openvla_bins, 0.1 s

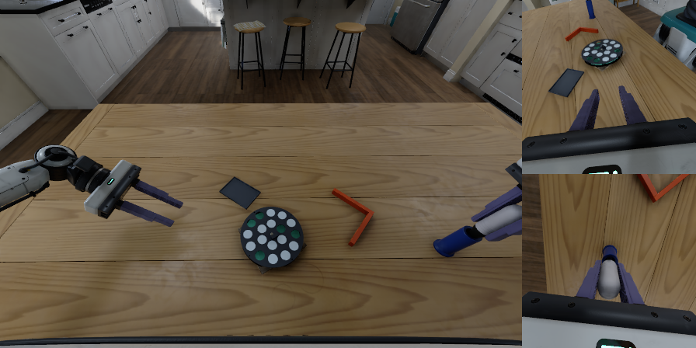R 500 116 439, 1 64 76, 0 -76 64, 33. L -228 100 516, 81 48 34, -18 75 -63, 42. Base. Head 0 50. Camera 546, 0 -64 -77

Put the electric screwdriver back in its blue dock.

128 128 128 128 128 128 0 128 128 128 128 128 128 84 128 128 128 128 128
